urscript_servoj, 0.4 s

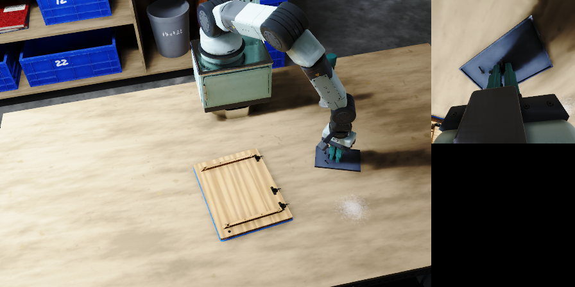R joints -17 64 27 99 -47 28 -61, 378 272 17, -5 5 -100, 72 70 0, 10. Camera 1352 -247 1173, -70 9 -71, 18 98 -6
servoj([-0.3023, 1.1217, 0.4628, 1.7315, -0.8128, 0.4838, -1.0706])
rq_move(227)

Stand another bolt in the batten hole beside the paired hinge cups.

servoj([-0.2984, 1.1270, 0.4651, 1.7293, -0.8127, 0.4822, -1.0764])
rq_move(255)
